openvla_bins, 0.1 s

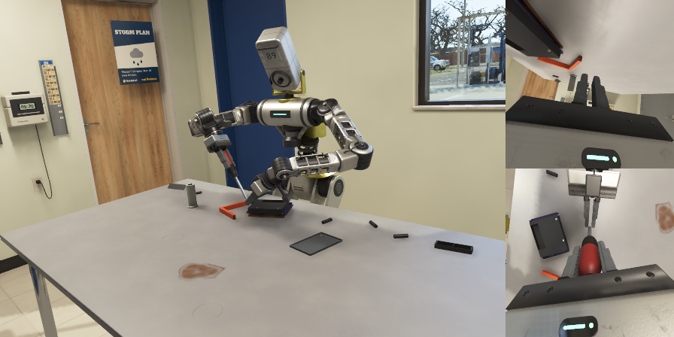R -88 -12 1468, 46 88 -12, -43 10 -90, 30. L -9 120 1441, -52 58 63, -64 23 -74, 10. Base. Camera 549, -9 -97 -23

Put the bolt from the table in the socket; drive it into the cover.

131 125 131 131 127 130 47 132 127 124 126 129 126 34 128 128 128
